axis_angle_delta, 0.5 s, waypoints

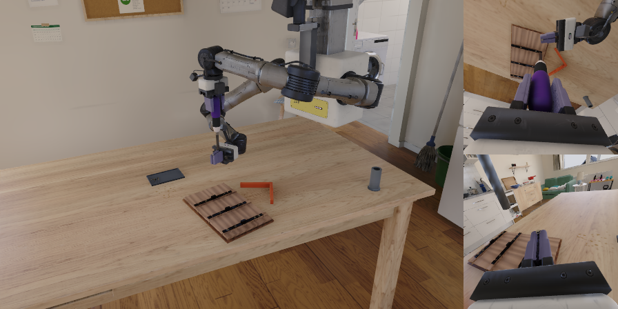R 516 -91 135, 94 33 1, 33 -94 0, 2. L 519 -55 362, 0 -1 -100, -100 -2 0, 34. Base. Camera 1193 999 763, -52 -74 -43, -81 59 -4

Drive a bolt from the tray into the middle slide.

right position: 0.0 0.0 0.0; gripper: 0.0
left position: 0.2 -3.6 -0.8; rotation: -0.59 -0.79 0.15 0.5; gripper: 0.1
